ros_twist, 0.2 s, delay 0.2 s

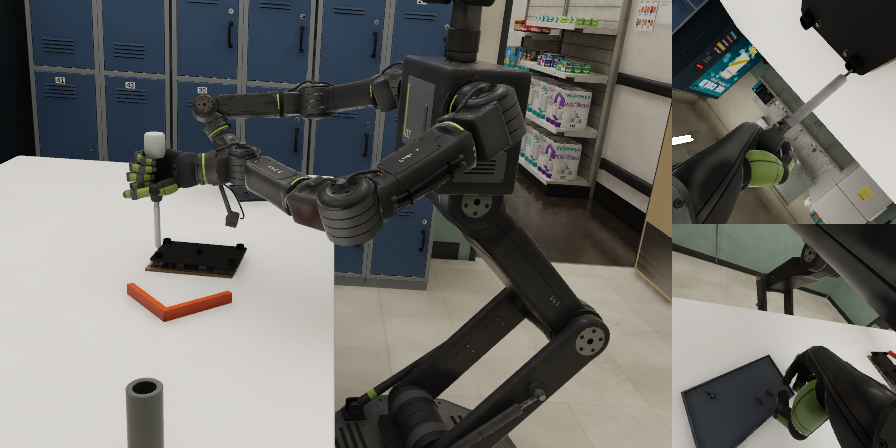R 410 -443 40, -13 -11 -99, -65 76 0, 0, tips 17 36 106, 19 58 108, 6 44 74, -10 40 66, -22 39 59. L 671 80 174, 86 51 -5, -50 85 13, 0, tips 35 -65 102, 20 -38 68, 6 -37 68, -9 -32 64, -21 -30 62. Base. Camera 553 1269 507, -22 -92 -31, -98 21 7

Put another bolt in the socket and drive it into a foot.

right_twist: {linear: {x: 0.000, y: 0.000, z: 0.000}, angular: {x: 0.00, y: 0.00, z: 0.00}}
right_gripper: {position: 0.001}
right_thumb: {thumb_x: 0.000, thumb_y: 0.000, thumb_z: 0.000}
right_index: {index_x: 0.000, index_y: 0.000, index_z: 0.000}
right_middle: {middle_x: 0.000, middle_y: 0.000, middle_z: 0.000}
right_ring: {ring_x: 0.000, ring_y: 0.000, ring_z: 0.000}
right_little: {little_x: 0.000, little_y: 0.000, little_z: 0.000}
left_twist: {linear: {x: 0.002, y: -0.001, z: -0.017}, angular: {x: 0.00, y: 0.00, z: 0.00}}
left_gripper: {position: 0.000}
left_thumb: {thumb_x: 0.000, thumb_y: 0.000, thumb_z: 0.000}
left_index: {index_x: 0.000, index_y: 0.000, index_z: 0.000}
left_middle: {middle_x: 0.000, middle_y: 0.000, middle_z: 0.000}
left_ring: {ring_x: 0.000, ring_y: 0.000, ring_z: 0.000}
left_little: {little_x: 0.000, little_y: 0.000, little_z: 0.000}
cmd_vel: {linear: {x: 0.000, y: 0.000}, angular: {z: 0.00}}
